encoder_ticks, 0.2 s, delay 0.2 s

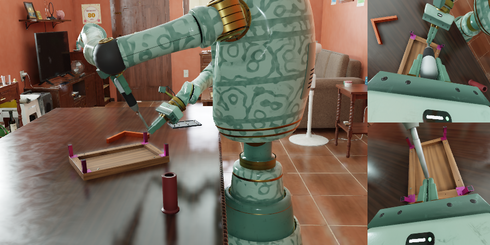R joints 50 30 -94 113 9 -49 -108, 388 44 101, 50 65 -57, 79 -61 0, 2. L joints 75 37 -68 93 137 -112 -29, 446 120 262, -29 -38 -88, -86 51 6, 32. Torso joints 369. Base. Camera -227 1250 483, 36 -90 -26, -93 -37 -3
2614,2386,973,3329,2155,1492,817,2,2897,2466,1277,3110,3611,775,1720,32,369,0,0,2048

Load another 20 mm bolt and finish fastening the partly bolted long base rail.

2616,2388,972,3328,2151,1503,815,0,2922,2482,1236,3115,3613,821,1890,22,369,0,0,2048
